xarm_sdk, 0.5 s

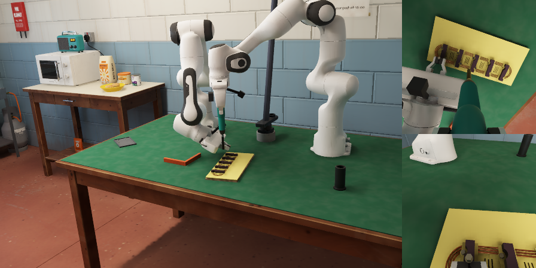R 326 -51 57, -27 86 -44, 95 30 0, 2. L 410 -24 265, 0 0 -100, 86 51 0, 34. Camera 1935 900 729, -79 -54 -30, -54 84 -7
right.set_servo_cartesian([326.3, -51.3, 57.4, 179.6, -64.0, 108.0])
right.set_gripper_position(19)
left.set_servo_cartesian([410.0, -24.4, 264.9, 180.0, 0.1, 120.9])
left.set_gripper_position(361)

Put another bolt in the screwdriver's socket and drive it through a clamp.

right.set_servo_cartesian([406.9, -63.2, 73.5, 179.5, -74.7, 106.1])
right.set_gripper_position(2)
left.set_servo_cartesian([412.9, -48.2, 290.5, 179.9, -0.1, 108.3])
left.set_gripper_position(11)
